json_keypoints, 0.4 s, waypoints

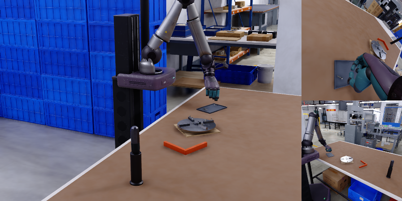R 415 60 41, -3 6 -100, 57 -82 -7, 0, tips 17 37 106, 18 57 108, 7 43 75, -10 40 66, -21 39 59. Base. Camera 1054 -1987 682, -43 86 -29, 89 45 -1
{"arm": {"points": [418.2, 52.1, 161.1, 408.9, 67.9, 42.1, 420.4, 51.6, 40.7], "thumb": [17.5, 36.7, 106.2], "index": [18.5, 57.0, 107.7], "middle": [6.7, 43.4, 74.5], "ring": [-9.9, 40.1, 65.7], "little": [-20.9, 38.8, 59.5]}, "base": [0.0, 0.0, 0.000]}

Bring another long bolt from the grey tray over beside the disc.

{"arm": {"points": [398.7, 72.0, 138.2, 397.1, 95.7, 20.1, 409.1, 79.1, 18.4], "thumb": [17.6, 36.8, 106.2], "index": [18.4, 56.9, 107.7], "middle": [6.6, 43.4, 74.7], "ring": [-9.9, 40.1, 65.8], "little": [-20.7, 38.8, 59.5]}, "base": [0.1, -0.1, 0.000]}
